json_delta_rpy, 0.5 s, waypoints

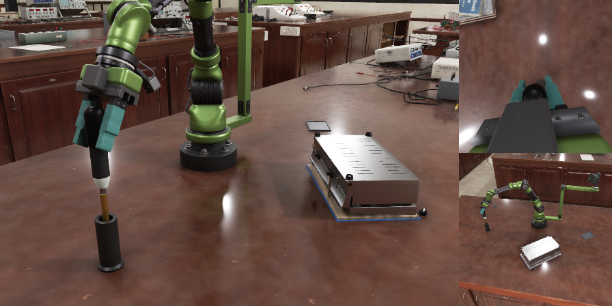R 201 -517 247, 10 -51 -86, -98 -18 -1, 39. Camera 789 -906 479, -58 74 -35, 79 62 0

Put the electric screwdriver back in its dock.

{"arm": {"position": {"x": -0.1, "y": -0.1, "z": -61.3}, "rotation": {"roll": 0.1, "pitch": 0.0, "yaw": 0.0}, "grip": 0.31}}
